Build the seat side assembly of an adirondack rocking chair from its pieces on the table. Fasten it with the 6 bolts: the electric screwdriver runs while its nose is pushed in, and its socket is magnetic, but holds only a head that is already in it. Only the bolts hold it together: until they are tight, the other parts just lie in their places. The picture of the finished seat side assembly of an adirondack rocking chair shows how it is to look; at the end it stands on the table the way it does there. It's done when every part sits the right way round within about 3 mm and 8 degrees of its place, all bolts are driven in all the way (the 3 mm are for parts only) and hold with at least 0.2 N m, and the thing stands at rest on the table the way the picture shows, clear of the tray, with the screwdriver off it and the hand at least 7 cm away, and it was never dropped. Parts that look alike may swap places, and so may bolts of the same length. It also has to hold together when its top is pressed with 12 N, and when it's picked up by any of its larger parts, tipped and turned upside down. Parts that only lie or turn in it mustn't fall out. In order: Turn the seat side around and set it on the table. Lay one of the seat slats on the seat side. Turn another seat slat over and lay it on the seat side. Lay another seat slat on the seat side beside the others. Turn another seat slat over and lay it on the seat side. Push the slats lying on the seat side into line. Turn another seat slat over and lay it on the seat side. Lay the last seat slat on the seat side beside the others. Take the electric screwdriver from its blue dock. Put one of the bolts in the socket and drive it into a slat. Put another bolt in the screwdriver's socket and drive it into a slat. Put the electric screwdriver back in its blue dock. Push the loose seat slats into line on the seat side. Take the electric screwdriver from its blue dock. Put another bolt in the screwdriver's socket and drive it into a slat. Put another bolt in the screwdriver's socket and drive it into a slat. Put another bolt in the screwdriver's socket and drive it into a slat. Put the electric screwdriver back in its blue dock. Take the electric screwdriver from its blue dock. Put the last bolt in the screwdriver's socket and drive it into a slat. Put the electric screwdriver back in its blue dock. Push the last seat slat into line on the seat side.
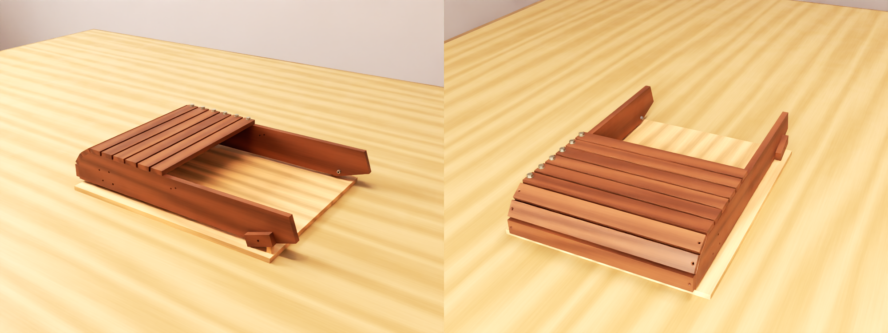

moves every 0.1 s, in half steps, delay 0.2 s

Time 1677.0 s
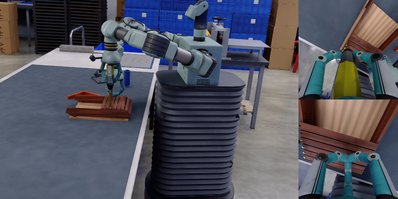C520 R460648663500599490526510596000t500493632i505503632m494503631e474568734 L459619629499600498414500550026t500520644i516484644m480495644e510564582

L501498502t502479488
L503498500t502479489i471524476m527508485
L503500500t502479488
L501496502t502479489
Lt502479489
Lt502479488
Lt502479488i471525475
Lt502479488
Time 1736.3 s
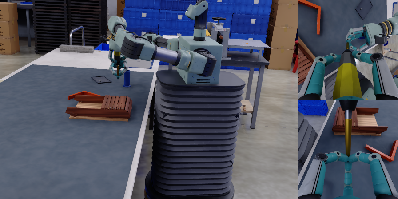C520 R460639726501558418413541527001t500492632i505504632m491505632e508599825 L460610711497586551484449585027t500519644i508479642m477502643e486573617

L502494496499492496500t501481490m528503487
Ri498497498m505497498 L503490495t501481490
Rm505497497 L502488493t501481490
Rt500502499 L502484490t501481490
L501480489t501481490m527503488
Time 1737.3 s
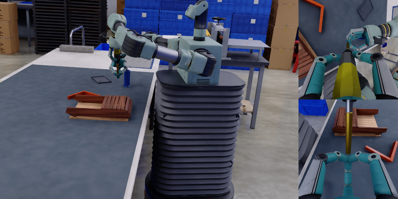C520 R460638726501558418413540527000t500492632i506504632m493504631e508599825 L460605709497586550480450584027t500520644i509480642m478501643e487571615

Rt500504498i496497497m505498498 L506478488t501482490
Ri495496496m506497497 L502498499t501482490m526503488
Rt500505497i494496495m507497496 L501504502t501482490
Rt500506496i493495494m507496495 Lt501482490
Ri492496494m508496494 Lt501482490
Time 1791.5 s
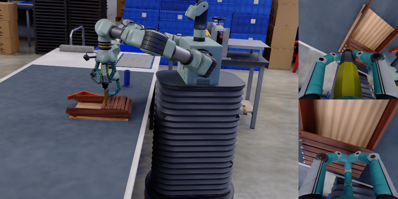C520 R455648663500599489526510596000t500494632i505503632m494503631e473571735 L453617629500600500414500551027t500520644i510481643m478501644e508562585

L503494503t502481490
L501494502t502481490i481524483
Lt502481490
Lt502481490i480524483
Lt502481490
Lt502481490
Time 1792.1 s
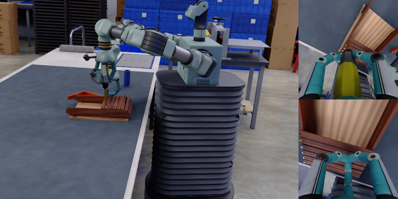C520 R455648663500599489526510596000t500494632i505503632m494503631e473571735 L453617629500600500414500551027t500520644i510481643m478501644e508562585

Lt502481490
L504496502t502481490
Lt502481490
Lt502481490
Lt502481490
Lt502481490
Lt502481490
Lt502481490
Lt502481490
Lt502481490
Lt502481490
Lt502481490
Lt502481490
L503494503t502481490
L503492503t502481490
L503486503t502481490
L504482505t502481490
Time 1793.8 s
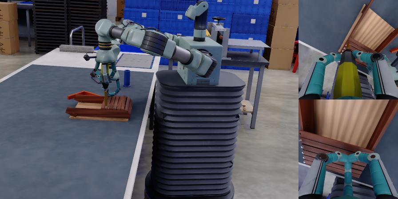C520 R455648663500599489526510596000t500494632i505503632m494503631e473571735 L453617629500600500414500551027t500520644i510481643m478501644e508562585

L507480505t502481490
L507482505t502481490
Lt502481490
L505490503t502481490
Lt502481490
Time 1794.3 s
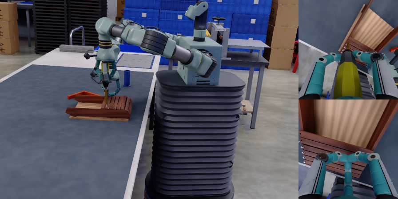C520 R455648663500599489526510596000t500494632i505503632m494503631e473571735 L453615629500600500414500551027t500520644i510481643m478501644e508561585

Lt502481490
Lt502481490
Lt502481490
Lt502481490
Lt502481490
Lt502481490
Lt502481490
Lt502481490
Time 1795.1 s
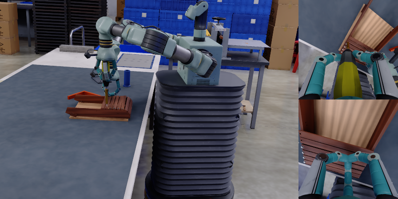C520 R455648663500599489526510596000t500494632i505503632m494503631e473571735 L454615629500600500414500551027t500520644i510481643m478501644e508561585

Lt502481490
Lt502481490
Lt502481490
Lt502481490
Lt502481490
Lt502481490
Lt502481490
Lt502481490
Lt502481490
Lt502481490
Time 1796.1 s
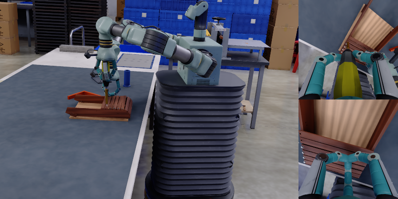C520 R455648663500599489526510596000t500494632i505503632m494503631e473571735 L454615629500600500414500551027t500520644i510481643m478501644e508561585

Lt502481490
Lt502481490
Lt502481490
Lt502481490
Lt502481490
Lt502481490
Lt502481490
Lt502481490
Lt502481490
Lt502481490
Lt502481490
Lt502481490
Lt502481490
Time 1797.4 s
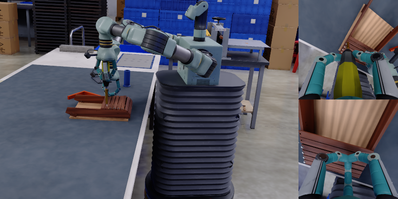C520 R455648663500599489526510596000t500494632i505503632m494503631e473571735 L454615629500600500414500551027t500520644i510481643m478501644e508561585

Lt502481490
Lt502481490
Lt502481490
Lt502481490
Lt502481490
Lt502481490
Lt502481490
Lt502481490
Lt502481490
Lt502481490
Lt502481490
Lt502481490
Lt502481490
Lt502481490
Lt502481490
Lt502481490
Lt502481490
Lt502481490
Lt502481490
Lt502481490
Lt502481490
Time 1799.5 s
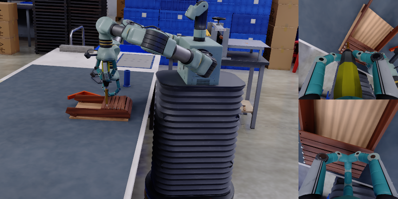C520 R455648663500599489526510596000t500494632i505503632m494503631e473571735 L454615629500600500414500551027t500520644i510481643m478501644e508561585

Lt502481490
Lt502481490
Lt502481490
Lt502481490
Lt502481490
Lt502481490
Lt502481490
Lt502481490
Lt502481490
Lt502481490
Lt502481490
Lt502481490
Lt502481490
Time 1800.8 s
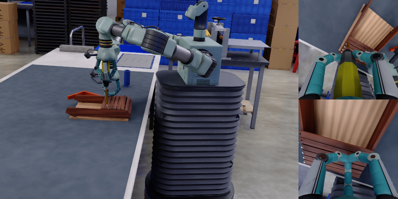C520 R455648663500599489526510596000t500494632i505503632m494503631e473571735 L454615629500600500414500551027t500520644i510481643m478501644e508561585

Lt502481490
Lt502481490
Lt502481490
Lt502481490
Lt502481490
Lt502481490
Lt502481490
L501498502t502481490
L500500500t502481490
L500502500t502481490
L499504498t502481490
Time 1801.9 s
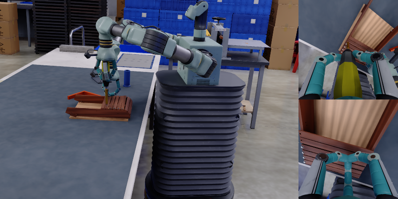C520 R455648663500599489526510596000t500494632i505503632m494503631e473571735 L454615629500600500414500551027t500520644i510481643m478501644e508561585

L499504498t502481490
L498504501t502481490
Lt502481490
L503500503t502481490
L503498503t502481490
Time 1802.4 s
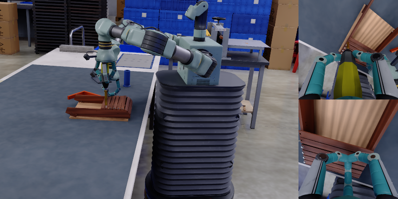C520 R455648663500599489526510596000t500494632i505503632m494503631e473571735 L453617629500600500414500551027t500520644i510481643m478501644e508562585

L503498503t502481490
L501498504t502481490
L502498506t502481490
L502500506t502481490
L503500503t502481490
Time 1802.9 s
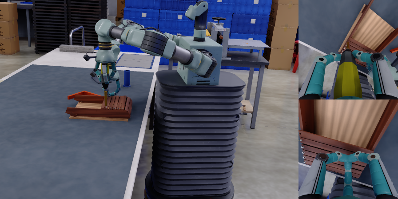C520 R455648663500599489526510596000t500494632i505503632m494503631e473571735 L453617629500600500414500551027t500520644i510481643m478501644e508562585

L504500502t502481490
L504500502t502481490
L507500502t502481490
Lt502481490
L504498502t502481490
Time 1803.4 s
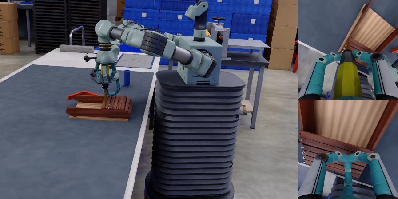C520 R455648663500599489526510596000t500494632i505503632m494503631e473571735 L453618629500600500414500551027t500520644i510481643m478501644e508563585

L503498503t502481490
L501500502t502481490
Lt502481490
Lt502481490
L503498503t502481490
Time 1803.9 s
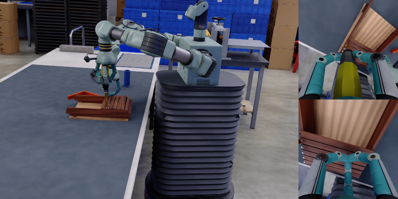C520 R455648663500599489526510596000t500494632i505503632m494503631e473571735 L453619629500600500414500551027t500520644i510481643m478501644e508563585

Lt502481490
L503500503t502481490
L503494503t502481490
Lt502481490i481524483
Lt502481490
Lt502481490i480524482
Lt502481490m521502491
Lt502481490
Lt502481490
Lt502481490
Lt502481490
Lt502481490
Lt502481490
Lt502481490
Lt502481490
Lt502481490
Lt502481490
Lt502481490
Lt502481490
Lt502481490
Lt502481490
Lt502481490
Lt502481490
Lt502481490
Lt502481490
Lt502481490
Lt502481490
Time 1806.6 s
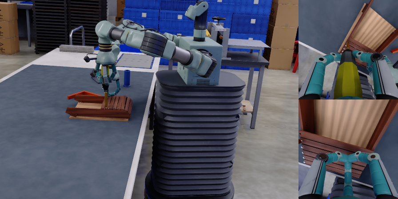C520 R455648663500599489526510596000t500494632i505503632m494503631e473571735 L453619629500600500414500551027t500520644i510481643m478502644e508563585

Lt502481490
Lt502481490
Lt502481490
Lt502481490
Lt502481490
Lt502481490
Lt502481490
Lt502481490
Lt502481490
Lt502481490
Lt502481490
Lt502481490m521501491
Lt502481490
Lt502481490
Lt502481490
Lt502481490
Lt502481490
Lt502481490
Lt502481490
Lt502481490
Lt502481490
Lt502481490
Lt502481490
Lt502481490
Lt502481490
Lt502481490
Lt502481490
Lt502481490
Lt502481490
Lt502481490
Lt502481490
L501492502t502481490
Lt502481490
L501488502t502481490
Lt502481490
Lt502481490
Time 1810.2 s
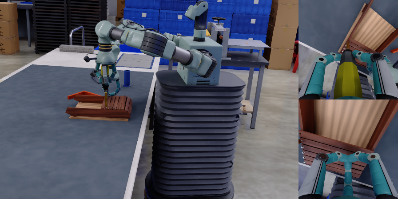C520 R455648663500599489526510596000t500494632i505503632m494503631e473571735 L453619629500600500414500551027t500520644i510481643m478501644e508563585

L501494502t502481490
L501496502t502481490
L501498502t502481490
L503500503t502481490
L503500503t502481490
L503500503t502481490
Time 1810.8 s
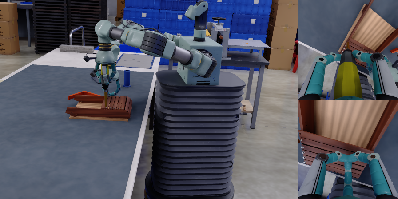C520 R455648663500599489526510596000t500494632i505503632m494503631e473571735 L453619629500600500414500551027t500520644i510481643m478502644e508563585

Lt502481490
Lt502481490
Lt502481490i481524483
Lt502481490
Lt502481490
Lt502481490
Lt502481490
Lt502481490
Lt502481490
Lt502481490
Lt502481490
Lt502481490
Lt502481490
Lt502481490
Lt502481490
Lt502481490
Lt502481490
Lt502481490
Lt502481490
Lt502481490
Lt502481490
Lt502481490
Lt502481490
Lt502481490
Lt502481490
Lt502481490
Lt502481490
Lt502481490
Lt502481490
Lt502481490
Lt502481490
Lt502481490
Lt502481490
Lt502481490
Lt502481490
Lt502481490
Lt502481490
Lt502481490
Lt502481490
Lt502481490
Lt502481490
Lt502481490
Lt502481490
Lt502481490
Lt502481490
Lt502481490
Lt502481490
Lt502481490
Lt502481490
Lt502481490
Lt502481490
Lt502481490
Lt502481490
Lt502481490
Lt502481490
Lt502481490
Lt502481490
L501496502t502481490
L500494503t502481490
L501492502t502481490
L503490503t502481490
Lt502481490i480524483
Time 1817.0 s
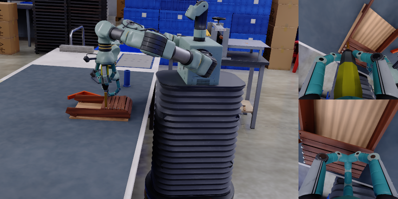C520 R455648663500599489526510596000t500494632i505503632m494503631e473571735 L453619629500600500414500551027t500520644i510481643m478501644e507563585

L505490503t502481490
Lt502481490
L503494503t502481490
L503498503t502481490
Lt502481490
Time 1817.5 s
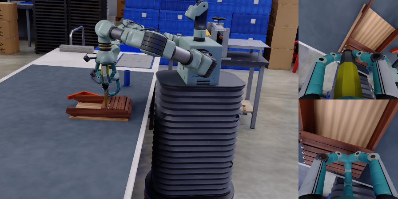C520 R455648663500599489526510596000t500494632i505503632m494503631e473571735 L453618629500600500414500551027t500520644i510481643m478501644e508563585

L504500502t502481490
Lt502481490
L503498500t502481490
Lt502481490
Lt502481490
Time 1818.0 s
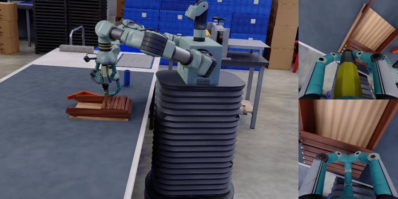C520 R455648663500599489526510596000t500494632i505503632m494503631e473571735 L453619629500600500414500551027t500520644i510481643m478502644e508563585

L503496503t502481490
Lt502481490
Lt502481490
Lt502481490
Lt502481490
Lt502481490
Lt502481490
Lt502481490
Lt502481490
Lt502481490
Lt502481490
Lt502481490
Lt502481490
Lt502481490
Lt502481490
Lt502481490
Lt502481490
Lt502481490
Lt502481490
Lt502481490
Lt502481490
Lt502481490
Lt502481490
Lt502481490
Lt502481490
Lt502481490
Lt502481490
Lt502481490
Lt502481490
Lt502481490
Lt502481490
Lt502481490
Lt502481490i481524483
Lt502481490
Lt502481490
Lt502481490
Lt502481490
Lt502481490
Lt502481490
Lt502481490
Lt502481490
Lt502481490
Lt502481490
Lt502481490
Lt502481490
Lt502481490
Lt502481490
Lt502481490
Lt502481490
Lt502481490
Lt502481490
Lt502481490
Lt502481490
Lt502481490
L501494502t502481490
L501492502t502481490
Lt502481490i480524483
L503490503t502481490
Lt502481490
L504494505t502481490
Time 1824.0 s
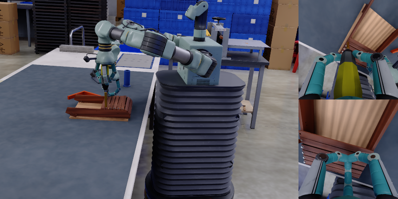C520 R455648663500599489526510596000t500494632i505503632m494503631e473571735 L453619629500600500414500551027t500520644i510481643m478502644e508563585

L503496503t502481490
L503498503t502481490
L503498500t502481490
L503498500t502481490
L504498502t502481490
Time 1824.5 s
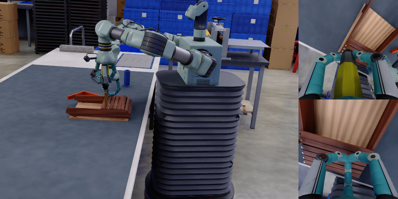C520 R455648663500599489526510596000t500494632i505503632m494503631e473571735 L453619629500600500414500551027t500520644i510481643m478502644e507563585

Lt502481490
L503496503t502481490
Lt502481490
Lt502481490
Lt502481490
Lt502481490i481524483
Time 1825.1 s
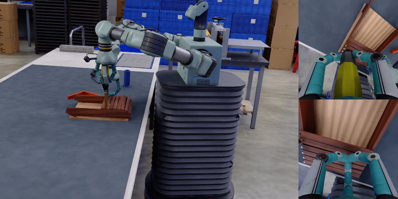C520 R455648663500599489526510596000t500494632i505503632m494503631e473571735 L453619629500600500414500551027t500520644i510481643m478502644e508563585

Lt502481490
Lt502481490
Lt502481490
Lt502481490
Lt502481490
Lt502481490
Lt502481490
Lt502481490
Lt502481490
Lt502481490
Lt502481490
Lt502481490
Lt502481490
Lt502481490
Lt502481490
Lt502481490
Lt502481490
Lt502481490
Lt502481490
Lt502481490
Lt502481490
Lt502481490
Lt502481490
Lt502481490
Lt502481490
Lt502481490
Lt502481490
Lt502481490
Lt502481490
Lt502481490
Lt502481490
Lt502481490
Lt502481490
Lt502481490
Lt502481490
Lt502481490
Lt502481490
Lt502481490
Lt502481490
Lt502481490
Lt502481490
Lt502481490m521502491
Lt502481490
Lt502481490i480524483
Lt502481490
Lt502481490
Lt502481490
Lt502481490
Lt502481490
Lt502481490
Lt502481490
L503494503t502481490
L503492503t502481490
L503490503t502481490
Lt502481490
L503490503t502481490
Lt502481490
L504496502t502481490
L504498502t502481490m521501491
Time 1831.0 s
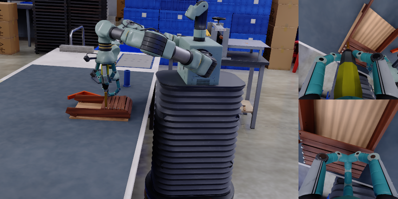C520 R455648663500599489526510596000t500494632i505503632m494503631e473571735 L453618629500600500414500551027t500520644i510481643m478502644e508563585

L504502502t502481490
Lt502481490
L503500500t502481490
Lt502481490
Lt502481490
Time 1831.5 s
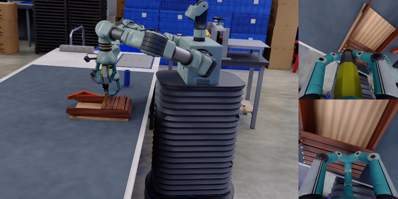C520 R455648663500599489526510596000t500494632i505503632m494503631e473571735 L453619629500600500414500551027t500520644i510481643m478502644e508563585

Lt502481490
Lt502481490
Lt502481490
Lt502481490
Lt502481490
Lt502481490
Lt502481490
Lt502481490
Lt502481490
Lt502481490
Lt502481490
Lt502481490
Lt502481490
Lt502481490
Lt502481490
Lt502481490
Lt502481490
Lt502481490
Lt502481490
Lt502481490
Lt502481490
Lt502481490
Lt502481490
Lt502481490
Lt502481490
Lt502481490
Lt502481490
Lt502481490
Lt502481490
Lt502481490
Lt502481490
Lt502481490
Lt502481490
Lt502481490
Lt502481490
Lt502481490
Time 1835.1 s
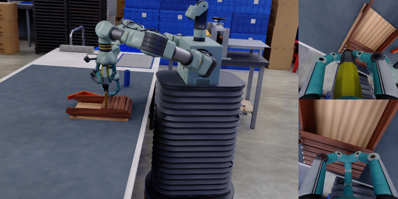C520 R455648663500599489526510596000t500494632i505503632m494503631e473571735 L453619629500600500414500551027t500520644i510481643m478502644e508563585

Lt502481490
Lt502481490
Lt502481490
Lt502481490
Lt502481490
Lt502481490
Lt502481490
Lt502481490
Lt502481490
Lt502481490
Lt502481490
Lt502481490
Lt502481490
Lt502481490
Lt502481490
Lt502481490
Lt502481490
Lt502481490
Lt502481490
L503498503t502481490
L503504503t502481490
L503508503t502481490
L503512503t502481490i481524483
L503512503t502481490
Lt502481489
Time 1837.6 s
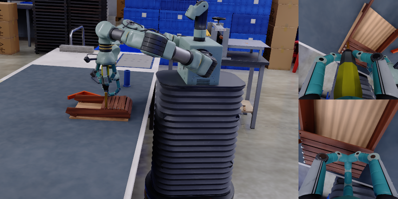C520 R455648663500599489526510596000t500494632i505503632m494503631e473571735 L453620629500600500414500551026t500520644i510481643m478502643e508564584

L504510502t502481490i482524484
L503512500t502481490
L503512500t502480489i481525483m522502490
L503514500t502480489
L503518500t502480489
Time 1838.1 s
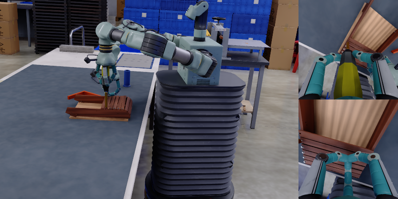C520 R455648663500599489526510596000t500494632i505503632m494503631e473571735 L453620629500600500414500551026t500520644i510480643m478502643e507564584

L503520500t502480489m523502490
L503524500t502480489
L503528500t500481490i482525485m531503484
L503530500
L503532500i482526484m531503483
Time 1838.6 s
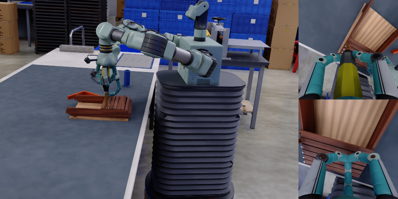C520 R455648663500599489526510596000t500494632i505503632m494503631e473571735 L453621629499600500414499551027t500519644i509479642m478502643e507565584

L503534500t500480490
Li481526484
L502534499t500480489i481527483m532504482
Lt500479489i480527483
L503536497
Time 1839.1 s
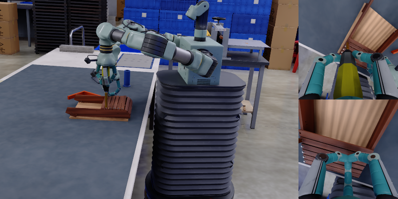C520 R455648663500599489526510596000t500494632i505503632m494503631e473571735 L453621630499600500414499551026t500519644i509479642m478502642e507565584

L503536497
hold
hold
hold
hold
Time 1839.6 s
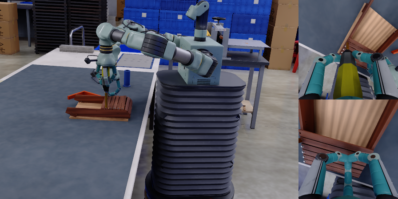C520 R455648663500599489526510596000t500494632i505503632m494503631e473571735 L453621630499600500414499551026t500519643i509479642m478502642e507565584

L503536497
hold
hold
hold
L503536497
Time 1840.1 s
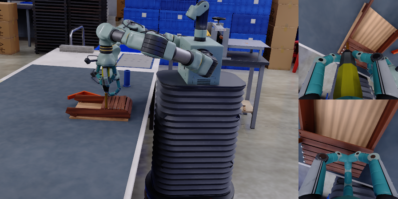C520 R455648663500599489526510596000t500494632i505503632m494503631e473571735 L453621630499600500414499551026t500519643i509479642m478502642e507565584

hold
hold
L503536497
L502538499
hold
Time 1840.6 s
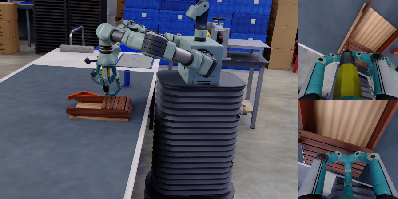C520 R455648663500599489526510596000t500494632i505503632m494503631e473571735 L453622630499600500414499551026t500519643i509479642m478502642e507565584

hold
L502538499
hold
hold
L503538497
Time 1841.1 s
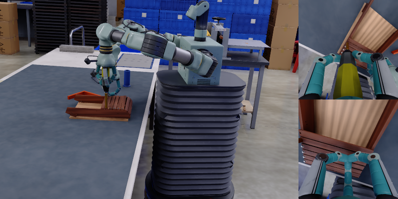C520 R455648663500599489526510596000t500494632i505503632m494503631e473571735 L453622630499600500414499551026t500519643i509479642m479502642e507565584

hold
hold
hold
hold
hold
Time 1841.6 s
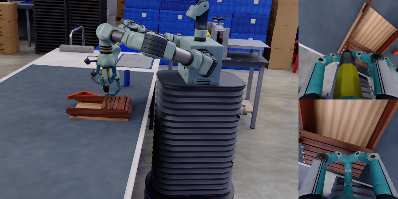C520 R455648663500599489526510596000t500494632i505503632m494503631e473571735 L453622630499600500414499551026t500519643i509479642m479502642e507565584

hold
Lt500479489i485532485m530499486
Lt500481491i490531489m526496489
Lt500484492i493529491m518492495
Lt500486494i496527494m514490497
